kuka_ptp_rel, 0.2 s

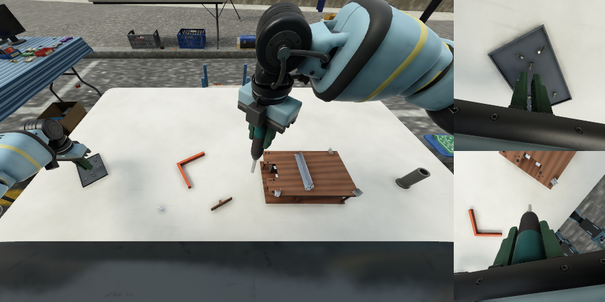R joints 116 26 -82 109 -82 100 -52, 422 -80 321, 3 -3 -100, -71 -71 0, 32. L joints 70 51 -46 48 65 -82 -10, 522 580 41, 0 -1 -100, 0 100 -1, 8. Torso joints 459. Base. Camera 156 0 609, 62 0 -78, 0 -100 0

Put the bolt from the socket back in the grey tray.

R: GRIP(0.4)
L: PTP_REL {A1 0.08, A2 0.25, A3 0.08, A4 0.52, A5 0.03, A6 -0.37, A7 0.24}
L: GRIP(8.8)
